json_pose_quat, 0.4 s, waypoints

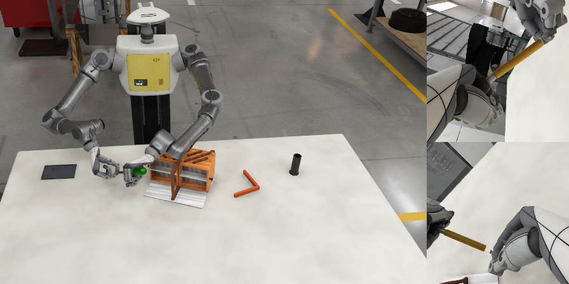R 714 -154 147, 21 89 -41, 72 -42 -55, 0, tips 19 44 122, 20 56 124, 7 47 75, -11 45 67. L 848 -95 177, 64 -15 -75, -18 92 -34, 0, tips 23 -65 115, 22 -42 71, 6 -40 72, -11 -39 64. Base. Camera 2077 -5 1333, -78 15 -60, 15 99 5
{"right": {"position": [0.714, -0.154, 0.147], "rotation": [0.455, -0.789, -0.286, -0.297], "gripper": 0.000, "thumb": [0.019, 0.044, 0.122], "index": [0.020, 0.056, 0.124], "middle": [0.007, 0.047, 0.075], "ring": [-0.011, 0.045, 0.067]}, "left": {"position": [0.848, -0.095, 0.177], "rotation": [0.325, -0.144, 0.925, -0.134], "gripper": 0.000, "thumb": [0.023, -0.065, 0.115], "index": [0.022, -0.042, 0.071], "middle": [0.006, -0.040, 0.072], "ring": [-0.011, -0.039, 0.064]}, "base": [0.000, 0.000, 0.000]}

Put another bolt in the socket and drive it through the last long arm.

{"right": {"position": [0.717, -0.154, 0.150], "rotation": [0.513, -0.774, -0.255, -0.271], "thumb": [0.019, 0.046, 0.121], "index": [0.020, 0.055, 0.123], "middle": [0.007, 0.047, 0.074]}, "left": {"position": [0.848, -0.095, 0.178], "rotation": [0.324, -0.144, 0.925, -0.133], "thumb": [0.025, -0.071, 0.110], "index": [0.022, -0.050, 0.061], "middle": [0.007, -0.050, 0.064], "ring": [-0.011, -0.047, 0.057]}}
